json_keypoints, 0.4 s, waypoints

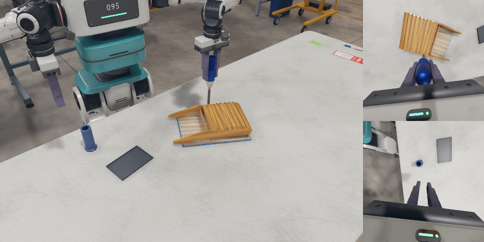R 368 -290 271, 0 0 -100, 100 0 0, 22. L 402 276 210, 0 0 -100, 3 -100 0, 37. Base. Camera 1226 -339 809, -67 39 -63, 51 86 0
{"right": {"points": [368.1, -289.7, 391.1, 347.3, -289.9, 271.1, 389.4, -289.9, 271.2]}, "left": {"points": [401.1, 275.8, 329.6, 402.6, 247.5, 209.6, 400.7, 304.6, 209.7]}, "base": [0.0, 0.0, 0.000]}

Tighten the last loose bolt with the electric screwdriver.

{"right": {"points": [368.2, -289.6, 391.2, 347.4, -289.8, 271.1, 389.5, -289.8, 271.2]}, "left": {"points": [401.1, 275.9, 328.7, 402.4, 252.6, 208.7, 400.9, 299.7, 208.8]}, "base": [-0.1, 0.0, 0.000]}
